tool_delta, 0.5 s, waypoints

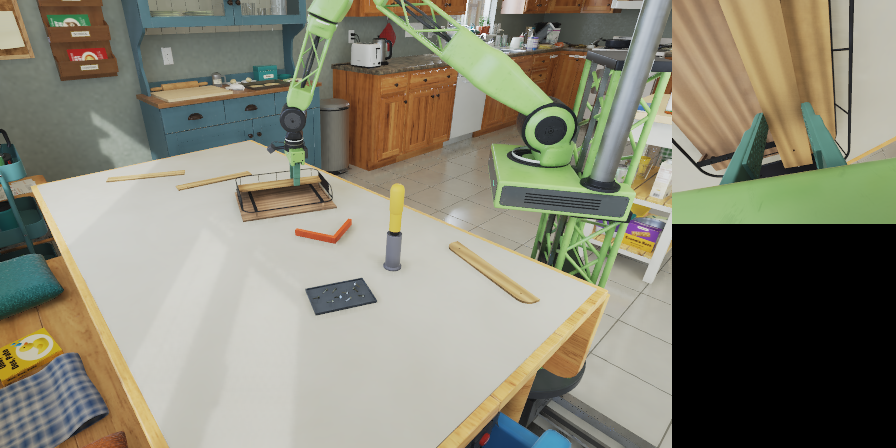R -152 551 1383, -4 99 10, -32 -10 94, 44. Base. Camera 600, 0 47 89, 100 1 0

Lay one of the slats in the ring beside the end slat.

R501499507500500500490
